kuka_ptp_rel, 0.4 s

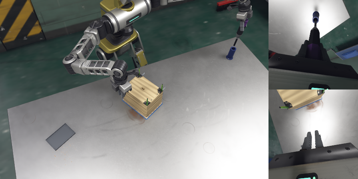R joints 100 64 -78 92 -85 110 -61, 439 -369 1051, -1 0 -100, 100 0 -1, 12. L joints 99 59 -79 54 81 -90 6, 553 526 1046, 30 7 -95, -21 98 0, 34. Torso joints 376. Base. Camera 1040 -792 2148, -43 37 -82, 66 75 -1

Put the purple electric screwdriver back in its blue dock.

L: PTP_REL {A1 -1.02, A2 0.18, A3 0.07, A4 0.18, A5 0.09, A6 0.94, A7 0.06}
L: GRIP(23.6)
